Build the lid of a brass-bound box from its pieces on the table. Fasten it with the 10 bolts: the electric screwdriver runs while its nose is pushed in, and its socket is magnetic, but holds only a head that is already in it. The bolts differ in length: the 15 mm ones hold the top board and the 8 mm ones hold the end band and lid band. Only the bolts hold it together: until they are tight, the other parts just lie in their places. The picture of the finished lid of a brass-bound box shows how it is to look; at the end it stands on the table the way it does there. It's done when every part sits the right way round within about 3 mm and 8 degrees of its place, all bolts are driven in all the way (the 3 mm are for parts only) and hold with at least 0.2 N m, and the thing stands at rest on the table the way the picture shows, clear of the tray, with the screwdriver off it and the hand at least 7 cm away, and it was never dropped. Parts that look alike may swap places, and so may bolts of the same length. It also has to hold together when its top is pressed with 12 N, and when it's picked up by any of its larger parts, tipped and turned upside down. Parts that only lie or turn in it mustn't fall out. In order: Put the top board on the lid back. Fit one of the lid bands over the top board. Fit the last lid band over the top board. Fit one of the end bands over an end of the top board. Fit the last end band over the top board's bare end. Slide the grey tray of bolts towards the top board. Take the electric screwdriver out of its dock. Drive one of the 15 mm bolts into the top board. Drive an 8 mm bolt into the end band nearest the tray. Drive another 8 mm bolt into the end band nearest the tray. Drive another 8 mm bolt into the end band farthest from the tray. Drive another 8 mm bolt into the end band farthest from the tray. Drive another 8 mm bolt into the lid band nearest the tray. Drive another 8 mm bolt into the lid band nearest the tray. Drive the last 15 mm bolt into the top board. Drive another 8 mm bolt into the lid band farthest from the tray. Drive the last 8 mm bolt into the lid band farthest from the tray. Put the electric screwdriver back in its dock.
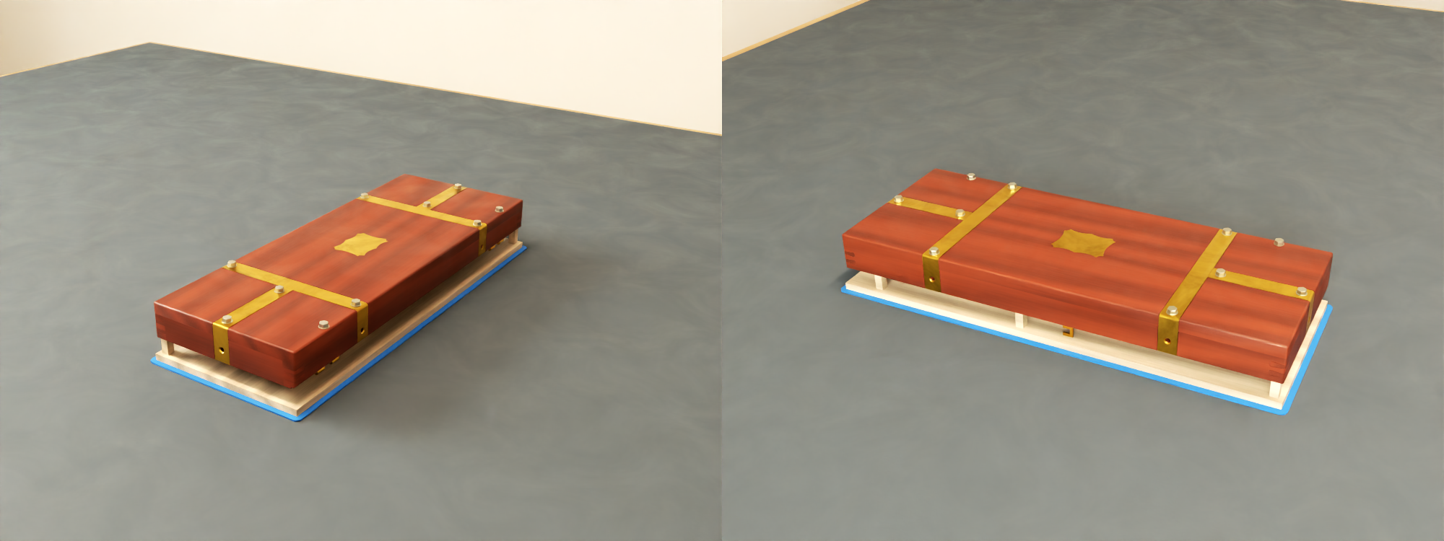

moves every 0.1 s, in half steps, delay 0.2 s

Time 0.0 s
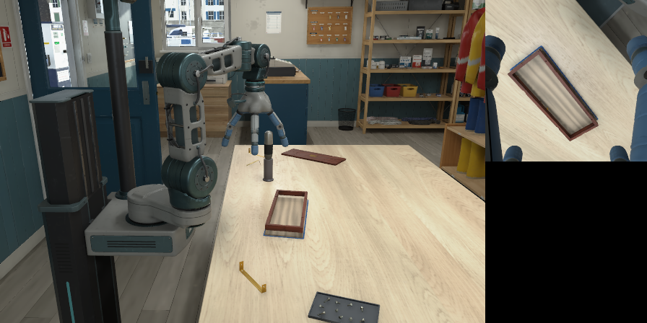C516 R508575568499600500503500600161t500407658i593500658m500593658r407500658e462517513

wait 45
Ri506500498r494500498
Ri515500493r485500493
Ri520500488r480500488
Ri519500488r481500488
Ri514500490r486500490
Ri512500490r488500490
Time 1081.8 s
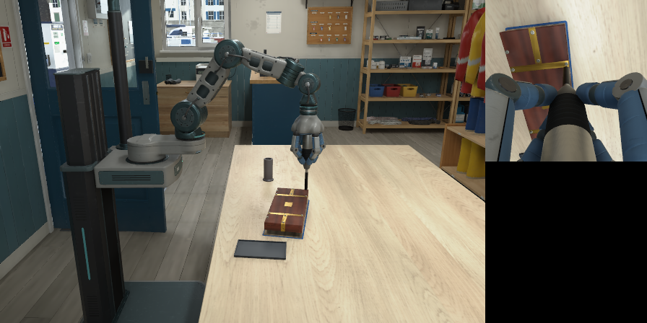C516 R555600602500600494544495411023t500474655i528500656m500516656r485500656e489511620

Rt499526486i462493477m495468477r538491469
Rt499526486i462493477m495468477r538491469
Rt499526486i462493477m495468477r538491469
Rt499526486i462493477m495468477r538491469
Rt499526486i462493477m495468477r538491469
Rt499526486i462493477m495468477r538491469
Rt499526486i462493477m495468477r538491469
Rt499526486i462493477m495468477r538491469
Rt499526486i462493477m495468477r538491469
Rt499526486i462493477m495468477r538491469
Rt499526486i462493477m495468477r538491469
Rt499526486i462493477m495468477r538491469
Rt499526486i462493477m495468477r538491469
Rt499526486i462493477m495468477r538491469
Rt499526486i462493477m495468477r538491469
Rt499526486i462493477m495468477r538491469
Rt499526486i462493477m495468477r538491469
Rt499526486i462493477m495468477r538491469
Rt499526486i462493477m495468477r538491469
Rt499526486i462493477m495468477r538491469
Rt499526486i462493477m495468477r538491469
Rt499526486i462493477m495468477r538491469
Rt499526486i462493477m495468477r538491469
Rt499526486i462493477m495468477r538491469
Rt499526486i462493477m495468477r538491469
Rt499526486i462493477m495468477r538491469
Rt499526486i462493477m495468477r538491469
Rt499526486i462493477m495468477r538491469
Rt499526486i462493477m495468477r538491469
Rt499526486i462493477m495468477r538491469
Rt499526486i462493477m495468477r538491469
Rt499526486i462493477m495468477r538491469
Rt499526486i462493477m495468477r538491469
Rt499526486i462493477m495468477r538491469
Rt499526486i462493477m495468477r538491469
Rt499526486i462493477m495468477r538491469
Rt499526486i462493477m495468477r538491469
Rt499526486i462493477m495468477r538491469
Rt499526486i462493477m495468477r538491469
Rt499526486i462493477m495468477r538491469
Rt499526486i462493477m495468477r538491469
Rt499526486i462493477m495468477r538491469
Rt499526486i462493477m495468477r538491469
Rt499526486i462493477m495468477r538492469
Rt499526486i462493477m495468477r538492469
Rt499526486i462493477m495468477r538492469
Rt499526486i462493477m495468477r538492469
Rt499526486i462493477m495468477r538492469
Rt499526486i462493477m495468477r538492469
Rt499526486i462493477m495468477r538492469
Rt499526486i462493477m495468477r538492469
Rt499526486i462493477m495468477r538492469
Rt499526486i462493477m495468477r538492469
Rt499526486i462493477m495468477r538492469
Rt499526486i462493477m495468477r538492469
Rt499526486i462493477m495468477r538492469
Rt499526486i462493477m495468477r538492469
Rt499526486i462493477m495468477r538492469
Rt499526486i462493477m495468477r538492469
R500488500t499526486i462493477m495468477r538492469
R499470501t499526486i462493477m495468477r538492469
R496450507500498500500t499526486i462493477m495468477r538492469
R492436515500494500500t499526486i462493477m495468477r538492469
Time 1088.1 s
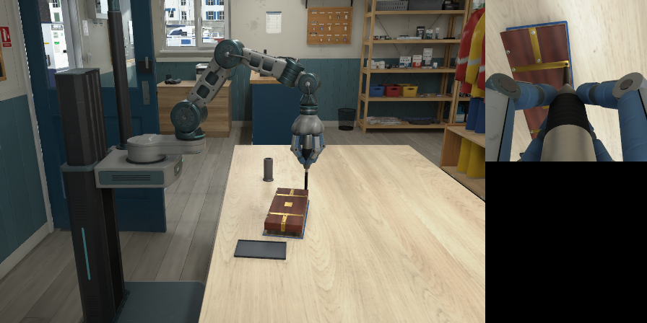C516 R555599602499600494544495411023t500474655i528500656m500516656r485500656e488510620

R485444536500486500500t499526486i462493477m495468477r538492469
R472468564500476500500t499526486i462493477m495468477r538492469
R464488585500468500500t499526486i462493477m495468477r538492469
R460494592500466500500t499526486i462493477m495468477r538492469
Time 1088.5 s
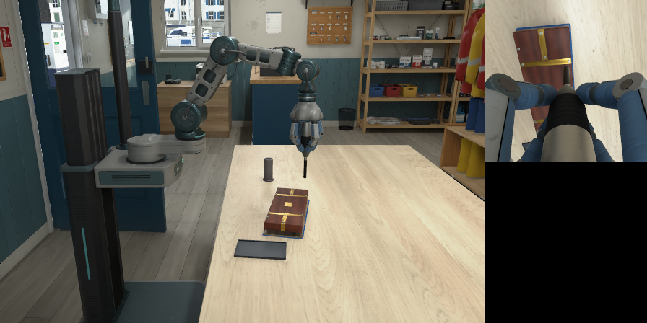C516 R552588607500600494551495414023t500474655i528500656m500516656r485500656e482506625

R461496593501464501500t499526486i462493477m495468477r538492468
R464496594501464501500t499526486i462493477m495468477r538492468
R465496595500464503500t499526486i462493477m495468477r538492469
R464498599500464500500t499526486i462493477m495468477r538492469
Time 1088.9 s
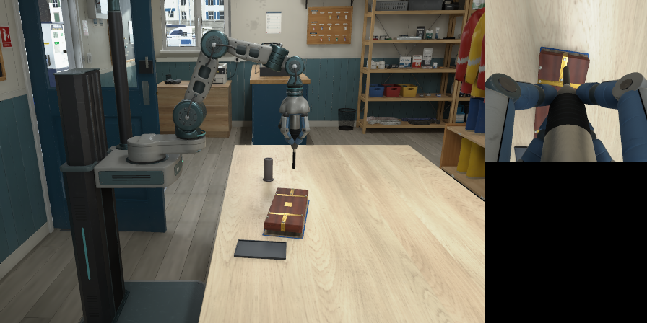C516 R544587627502600495571495430023t500474655i528500656m500516656r485500656e473502633

R463498598500464500500t499526486i462493477m495468477r538492469
R463498595501466501500t499526486i462493477m495468477r538492468
R463500595501466501500t499526486i462493477m495468477r538492468
R463500598501464501500t499526486i462493477m495468477r538492468
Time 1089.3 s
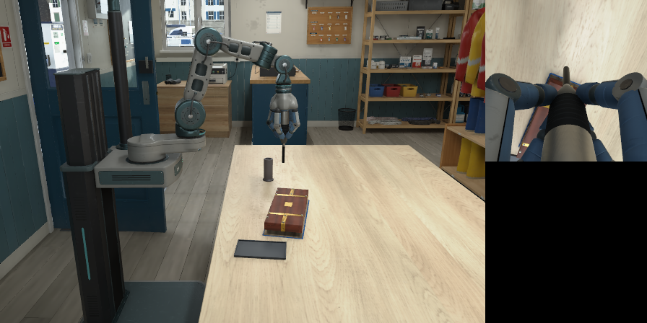C516 R536587648503600495587494451023t500474655i528500656m500516656r485500656e466501640

R461498596500464500500t499526486i462493477m495468477r538492469
R464496591500468500500t499526486i462493477m495468477r538492469
R470498574501472501500t499526486i462493477m495468477r538492468
R481502550501480501500t499526486i462493477m495468477r538492468
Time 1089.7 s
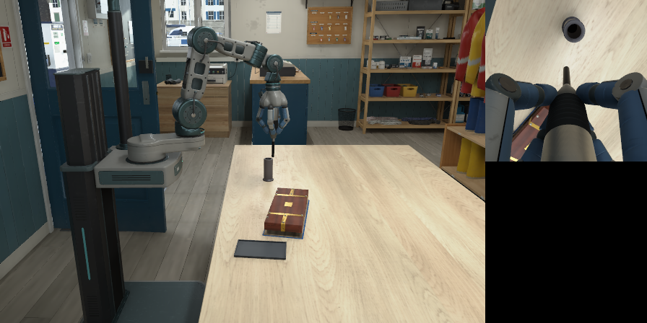C516 R528588668504600496597495475023t500474655i528500656m500516656r485500656e461500647

R489502526500490500500t499526486i462493477m495468477r538492468
R495500510t499526486i462493477m495468477r538492469
Rt499526486i462493477m495468477r538492469
Rt499526486i462493477m495468477r538492468
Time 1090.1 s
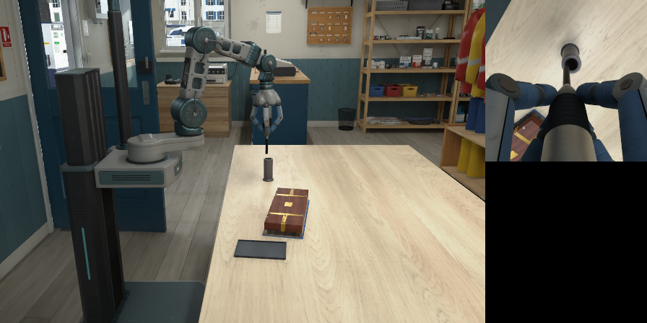C516 R524589678504600496599495487023t500474655i528500656m500516656r485500656e460500650

Rt499526486i462493477m495468477r538492468
Rt499526486i462493477m495468477r538492468
Rt499526486i462493477m495468477r538492469
Rt499526486i462493477m495468477r538492469
Rt499526486i462493477m495468477r538492468
Rt499526486i462493477m495468477r538492468
